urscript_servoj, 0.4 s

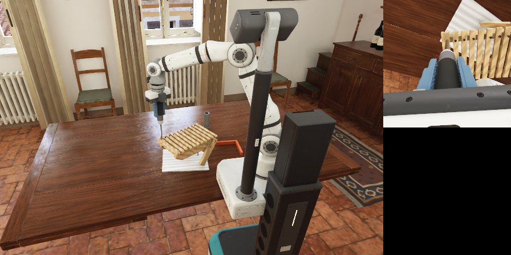R joints -62 19 91 0 70 33, 303 465 317, 0 0 -100, 48 -88 0, 31. Torso joints 455. Base. Camera -795 508 874, 85 -15 -50, -18 -98 0
servoj([-1.0888, 0.3308, 1.5887, -0.0002, 1.2232, 0.5846])
rq_move(183)
set_torso([0.455])
set_base([0.000, 0.000, 0.0000])

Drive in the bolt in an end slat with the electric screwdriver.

servoj([-1.0890, 0.3343, 1.5926, -0.0007, 1.2180, 0.5852])
rq_move(254)
